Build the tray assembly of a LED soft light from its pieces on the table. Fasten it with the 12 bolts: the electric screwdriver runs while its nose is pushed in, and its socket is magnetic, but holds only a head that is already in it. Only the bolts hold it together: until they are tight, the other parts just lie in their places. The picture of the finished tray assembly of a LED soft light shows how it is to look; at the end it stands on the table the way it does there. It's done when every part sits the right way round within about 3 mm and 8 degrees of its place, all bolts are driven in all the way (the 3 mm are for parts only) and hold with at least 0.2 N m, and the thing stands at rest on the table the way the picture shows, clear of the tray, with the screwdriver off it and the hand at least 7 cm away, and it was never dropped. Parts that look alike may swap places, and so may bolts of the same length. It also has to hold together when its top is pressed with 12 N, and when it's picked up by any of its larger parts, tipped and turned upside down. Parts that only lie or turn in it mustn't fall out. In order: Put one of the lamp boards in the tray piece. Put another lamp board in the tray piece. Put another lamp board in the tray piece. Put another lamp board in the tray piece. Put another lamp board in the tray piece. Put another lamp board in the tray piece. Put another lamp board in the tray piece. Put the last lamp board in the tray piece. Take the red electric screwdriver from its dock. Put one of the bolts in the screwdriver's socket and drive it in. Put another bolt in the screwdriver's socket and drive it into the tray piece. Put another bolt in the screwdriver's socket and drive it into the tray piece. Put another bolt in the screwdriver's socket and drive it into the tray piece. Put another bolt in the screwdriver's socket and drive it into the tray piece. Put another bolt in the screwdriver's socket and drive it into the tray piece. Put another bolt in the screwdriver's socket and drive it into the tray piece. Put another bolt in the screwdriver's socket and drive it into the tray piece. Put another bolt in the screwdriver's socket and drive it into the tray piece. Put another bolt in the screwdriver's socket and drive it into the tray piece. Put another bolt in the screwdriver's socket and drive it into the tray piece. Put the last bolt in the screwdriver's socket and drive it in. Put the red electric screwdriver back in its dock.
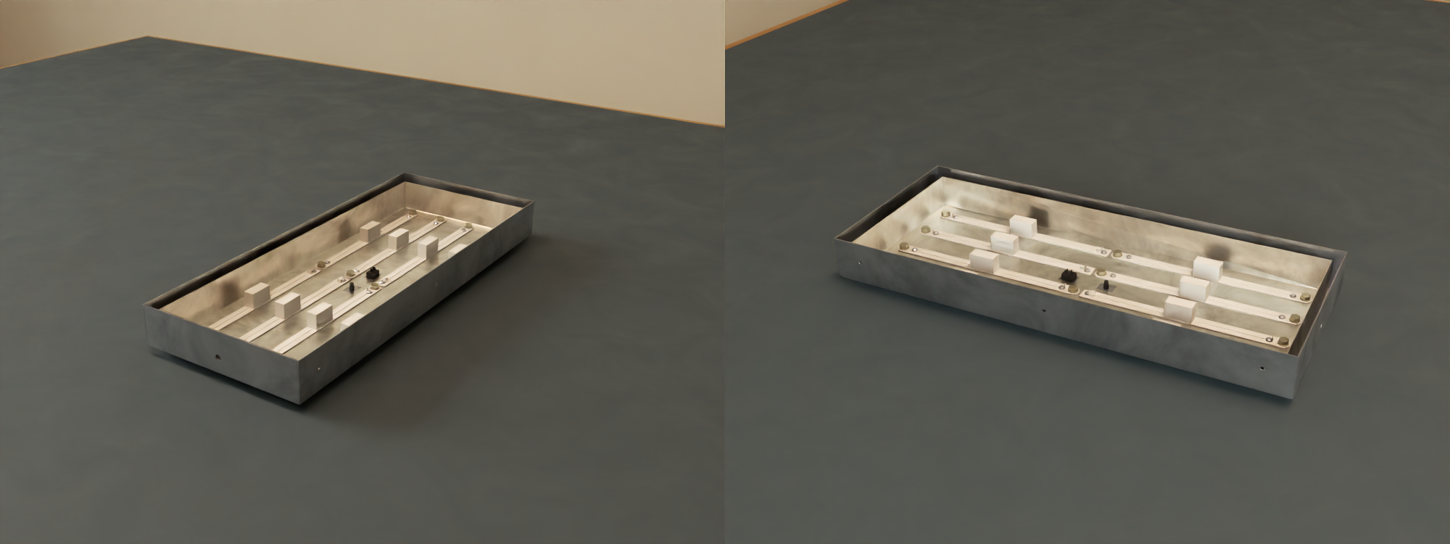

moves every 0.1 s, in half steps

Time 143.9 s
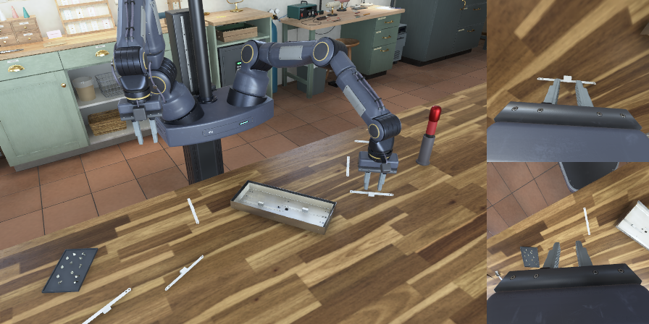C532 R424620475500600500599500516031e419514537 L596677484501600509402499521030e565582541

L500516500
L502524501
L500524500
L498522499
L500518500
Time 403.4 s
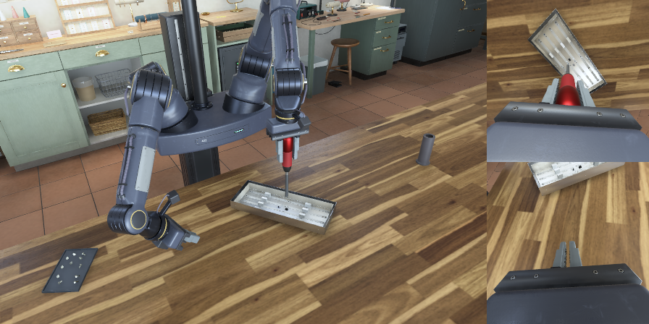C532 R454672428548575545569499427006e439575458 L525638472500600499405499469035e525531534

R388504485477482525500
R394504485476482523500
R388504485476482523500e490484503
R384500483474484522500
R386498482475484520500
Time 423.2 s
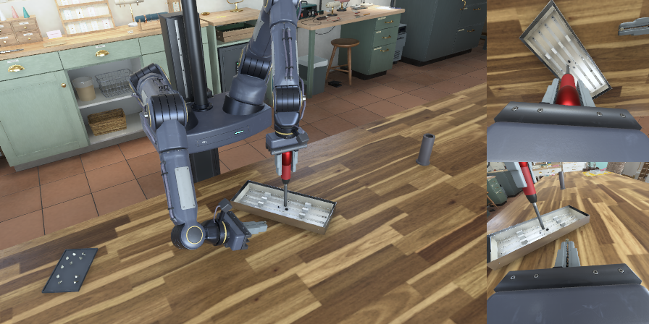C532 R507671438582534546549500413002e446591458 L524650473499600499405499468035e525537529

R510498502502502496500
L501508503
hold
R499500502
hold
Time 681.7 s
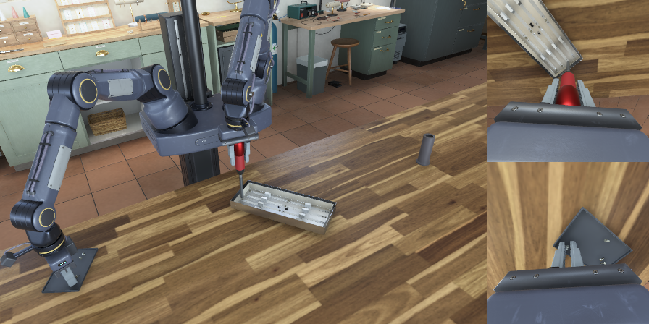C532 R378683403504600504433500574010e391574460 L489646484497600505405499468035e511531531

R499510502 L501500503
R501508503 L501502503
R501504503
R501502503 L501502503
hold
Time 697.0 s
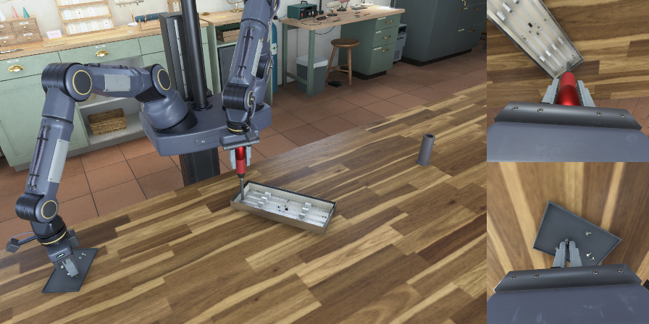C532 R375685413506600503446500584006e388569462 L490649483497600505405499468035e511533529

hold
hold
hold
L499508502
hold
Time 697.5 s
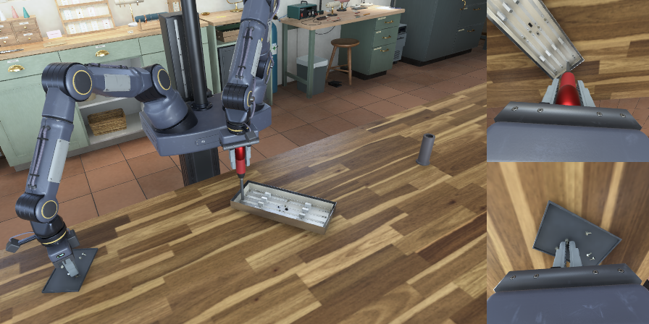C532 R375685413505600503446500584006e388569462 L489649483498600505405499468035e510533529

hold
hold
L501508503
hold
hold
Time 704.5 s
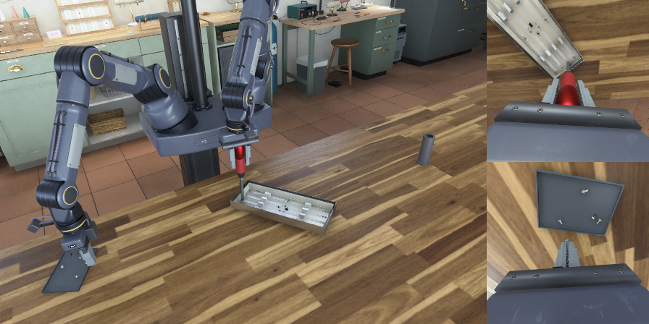C532 R392677414506600501482500598002e400558463 L489649484498600505405500468035e510533529

R606486511502572501500 L517500507497500514500
R607486509501572503500 L527504509493500523500
R606490511501574503500e604488505 L534508512491500529500
R607492518506574507500 L538508513490500530500
R608490522510572513500 L536510512490500530500
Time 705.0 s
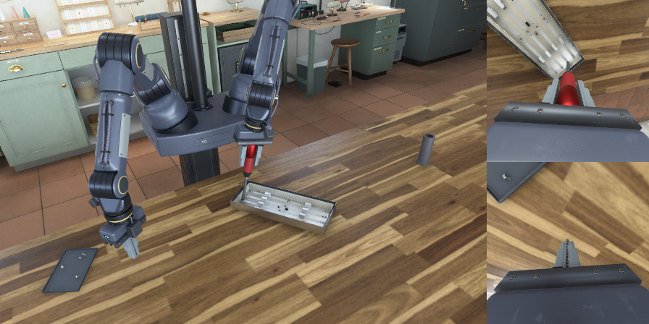C532 R420675418503600500549499587002e426554465 L497650486476597498408477469035e529534534

R605490523517572518500 L530510512492500525500
R606490521522576520500 L522506509492500520500
R602492520531574519500 L514500508495500513500
R599492523538574518500 L504494506497500507500
R598492525544572514500 L498480504499500502500
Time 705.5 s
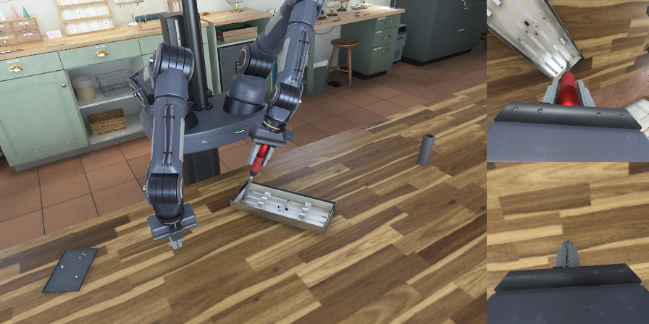C532 R445673423493597522590497543002e453565468 L502651488461592493413460471035e544538538

R600492525546572510500 L496466500
R602494526550572503500 L498452484500500494500
R601496524550570494500 L502446464503500488500
R599500523548572487500 L504452441504500484500
R598500525546572482500 L506464422508500481500
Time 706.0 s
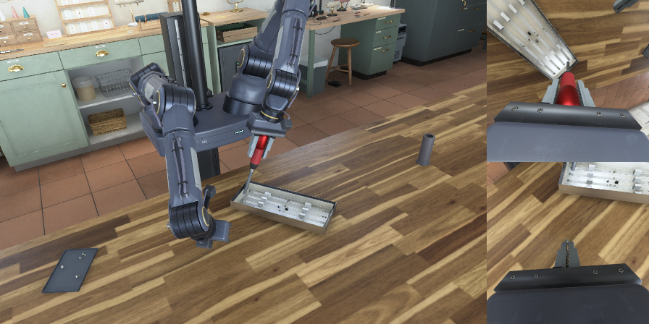C532 R476671430520575563596498471002e450588460 L503640480467594495410467470035e538533540

R600500525544572477500e474536485 L510470411506500481500
R605498523540574471500 L512468406506500481500e461528441
R599500521534568469500 L513470408504500480500
R588502518529560471500 L513472410504500480500
R565494509520546478500 L511468409504500480500
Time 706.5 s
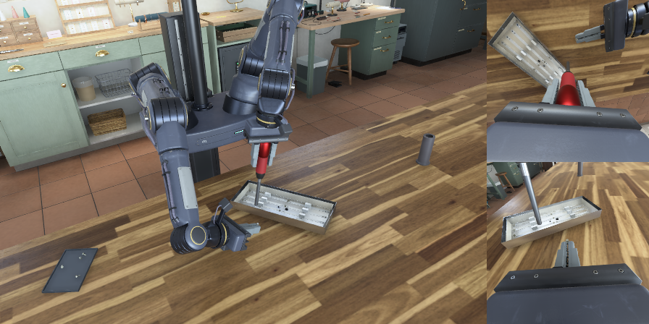C532 R500672436568544558565499424002e446592457 L505633458483599500406484469035e526540524

R543498507513534484500 L508474412506500481500
R521500502506518491500 L508482428504500484500
R506498502502508496500 L508492447500500489500
R501498503500502500500 L511504468500500494500
L507514488
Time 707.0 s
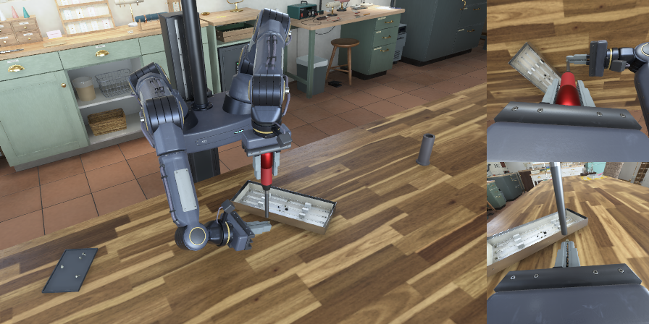C532 R508671437583532545548500412002e444592457 L508629438497600505405499469035e516555511

L505512498
L502502501498500499500
hold
R499498502
hold
hold
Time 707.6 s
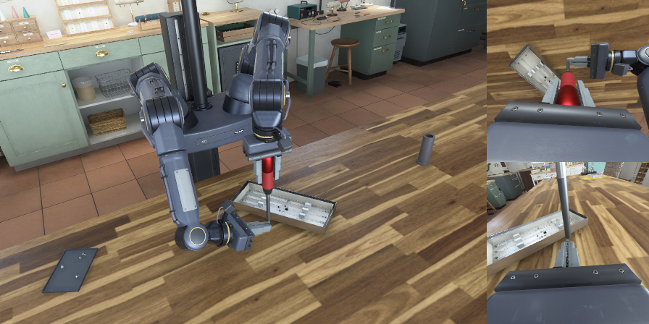C532 R508672437583532546548500412002e444592457 L508631437498600505405499469035e516556510

hold
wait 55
L500500504
L501504507
L503506510
L501506507
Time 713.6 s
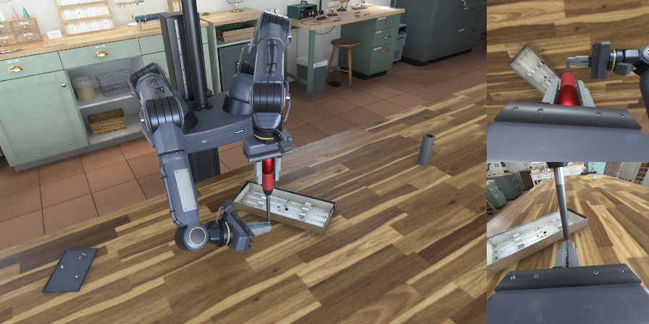C532 R508672437583532546548500412002e444592457 L508632438498600505405499469035e516556511

L501504503
L501504503
L503502503500504500500
L503500503500516500500
L503498503498534499500
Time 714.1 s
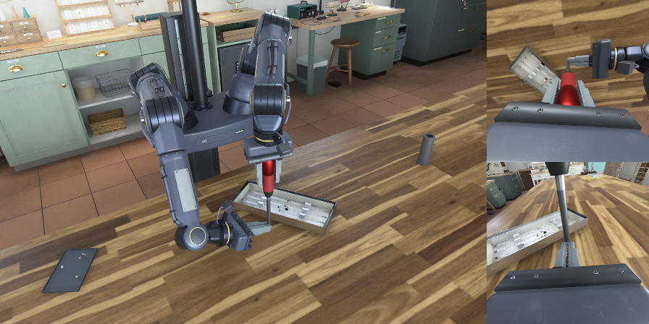C532 R508672437583532545548500412002e444592457 L509634438498600505403499477035e517556510

L503498503498554499500
L503498503500572500500
L501498503500584500500
L500498504498590499500
L498498504498592499500
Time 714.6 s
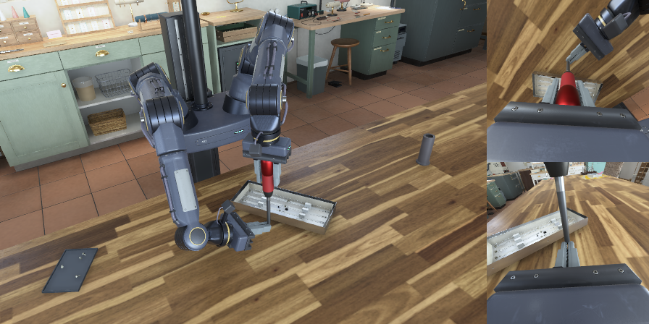C532 R508672437583532546548500412001e444592457 L509634438502600504412500547035e519556511

L500498500500592500500
L501498498500588500500
L503498499499564502500
L502498501499518502500
L502498501500476500500
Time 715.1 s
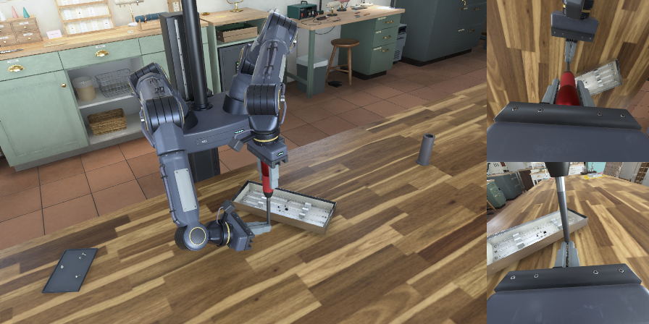C532 R508672437583532545548500412002e444592457 L510634437503600504445499583035e521557511

L498498504498446499500
L498500506498428499500
L498498504498414499500
L498498504500410500500
L499498502498410499500
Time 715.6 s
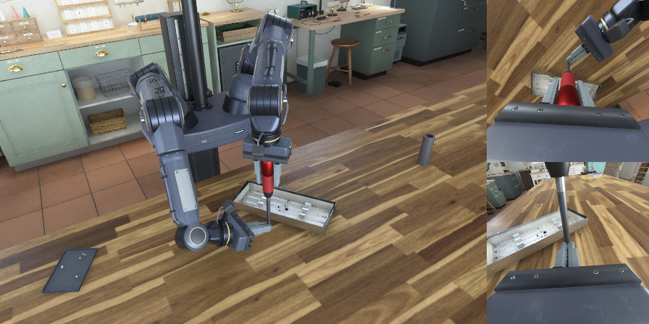C532 R508672437583532546548500412001e444592457 L509634438501600505406499534035e518557510

L498498504498410499500
L498498504498412499500
L498498504498428499500
L499496502500462500500
hold
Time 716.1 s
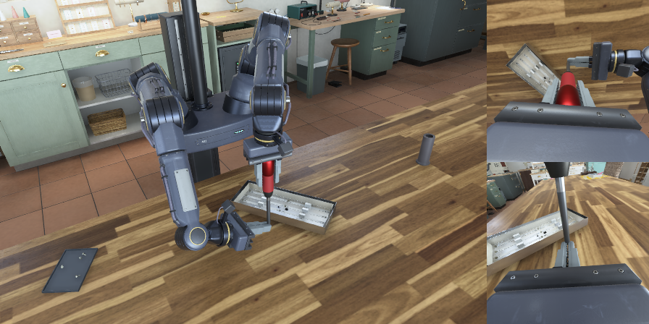C532 R508672437583532546548500412002e444592457 L509634438498600505405499468035e516556510

L501496503
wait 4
L501494503
hold
L499494502
hold
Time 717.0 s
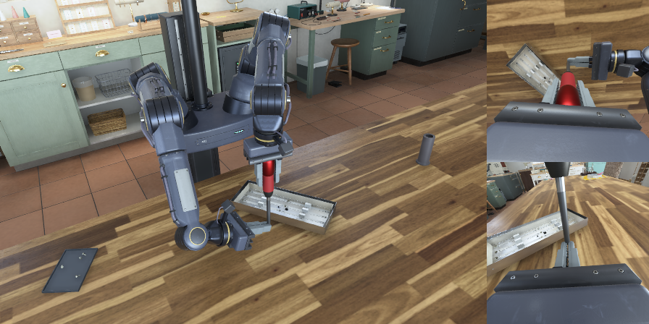C532 R508671437583532546548500412002e444592457 L509634438497600505405499468035e516556510

hold
hold
hold
L501496503
hold
hold
L501496503
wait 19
L501498503
R498498504500500500514
R498498504500500500508
R501498503 L501498503
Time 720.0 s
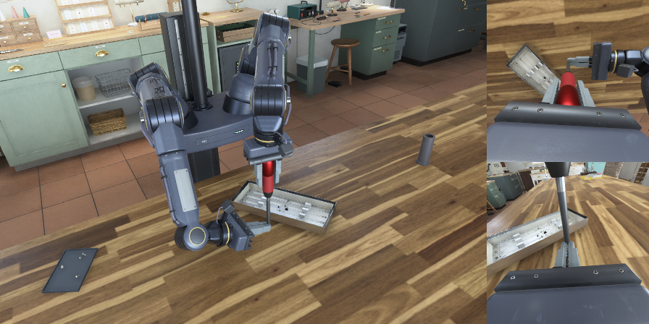C532 R508672437583532546548500412002e444592457 L509634438497600505405499468035e516556510

R501498503
hold
hold
L498494504
L498480504
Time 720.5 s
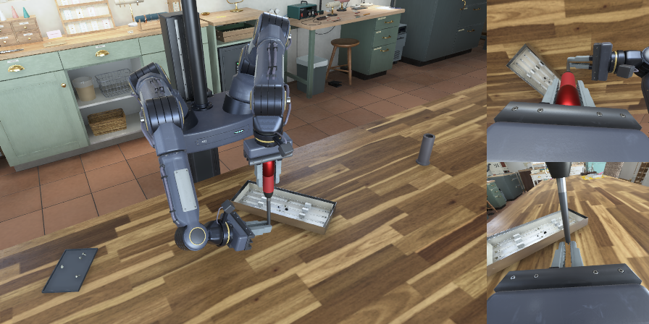C532 R508672437583532546548500412010e444592457 L509634438498600505405499468035e516556510

L493470512
L480478539
R497498501497498501500 L466496568e508446538
R483498500493490506500 L456506586
R467498495489478511500 L450510590
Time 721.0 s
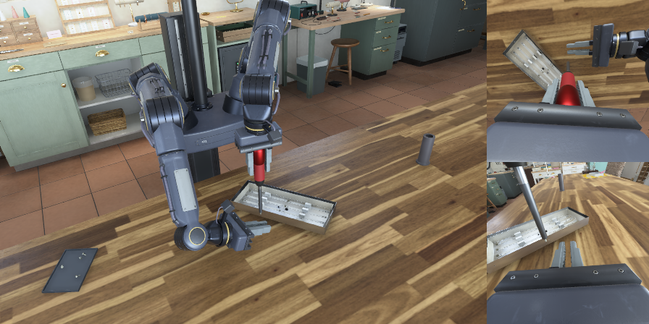C532 R507672437581535547551499414010e444592457 L502632450498600504405499468035e517545518

R444496488482462518500 L448510596
R423498482474446526500 L451510594
R408498478466436530500 L449510594
R399500476460430529500 L453514584
R396496475455426525500e531486513 L464524561
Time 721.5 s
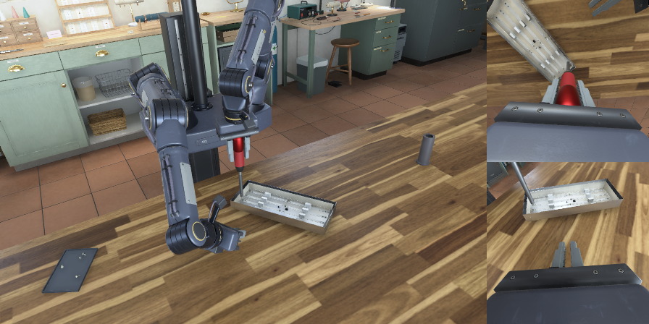C532 R486672431541564565586496449010e447593458 L488636474498600504405499468035e513532530

R398494476453426520500 L482532534e490504494
R399496476450426512500 L495538511
R399500478448426507500 L502538505
R401492479449426499500 L504518502
R398496480449426492500 L503510503
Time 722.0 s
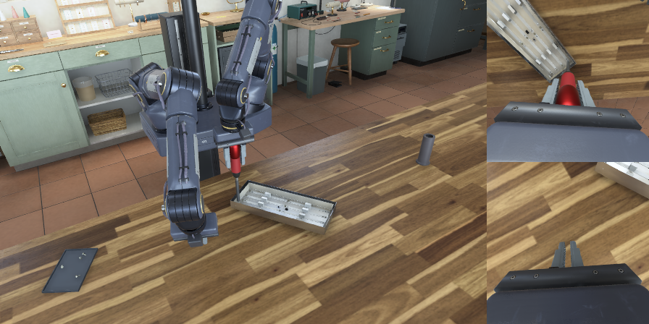C532 R459671424498591540599496515010e456574466 L486645478498600505405499468035e512534527

R395498477451424487500 L501504503
R394500479457422485500 L501504503
R394502480466420482500
R393502482475420481500
R397502482483420484500
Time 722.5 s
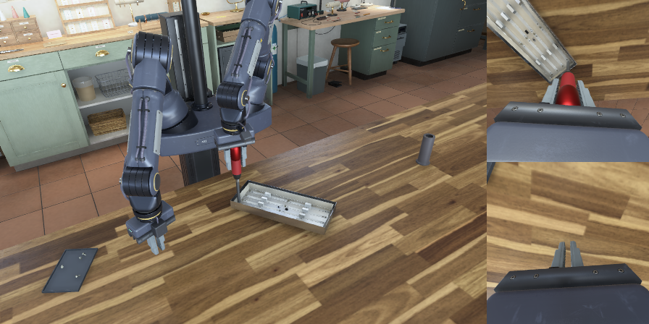C532 R431672417499600504564498577010e438555467 L486646478498600505405499468035e512535527

R395502481488420487500
R395504483495422491500
R390504483497420497500e404518487
R390504483498420499500
R392502484498420499500
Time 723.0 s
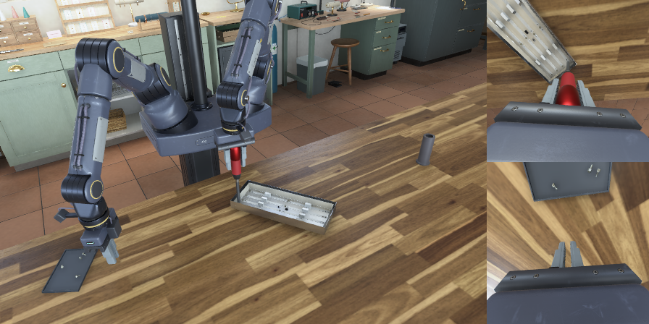C532 R402674412506600501494499600010e409556463 L486646478498600505405499468035e512535527

R396502490500424500500
R401502494500428500500
R421508494500440500500
R447516492498458499500
R474526494497478501500
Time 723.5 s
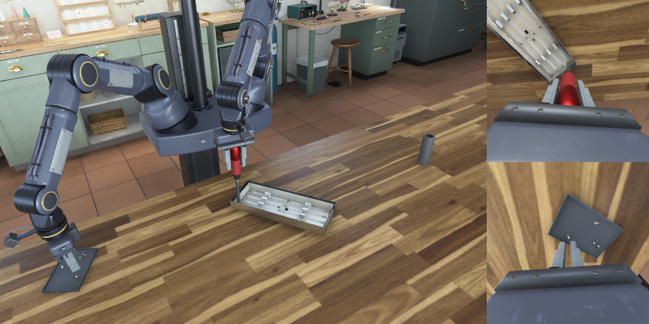C532 R379676408505600504440500580010e392564463 L486646478498600505405499468035e512535527

R492530499
R500520500
R501506503500500500500
R501496503
hold
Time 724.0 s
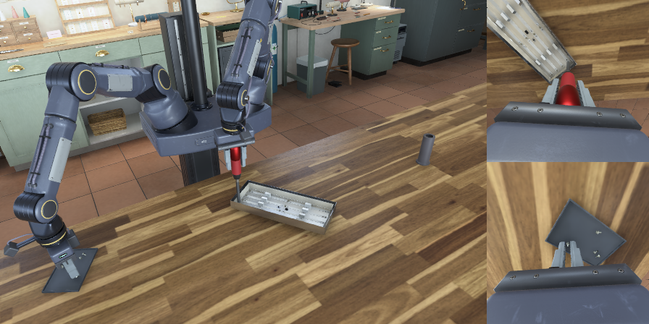C532 R378681408505600504437500578010e391568461 L486646478498600505405499468035e512535527

hold
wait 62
R501500503
R501508503500502500500
R501514503500504500500
R501514503 L499500502
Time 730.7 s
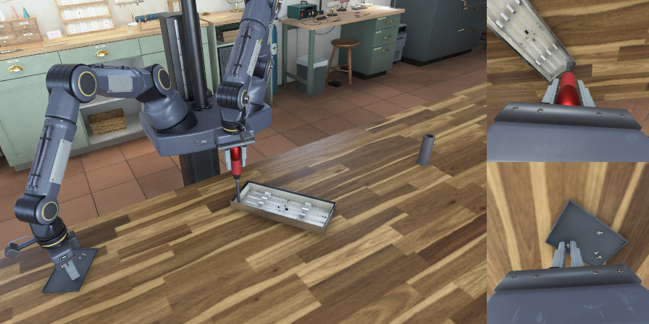C532 R378682408505600504438500579010e391569461 L486646478498600505405499468035e512535527

R501510503 L499502502
R501508503 L501502503
R501504503e509508495 L501502503
L501502503
hold
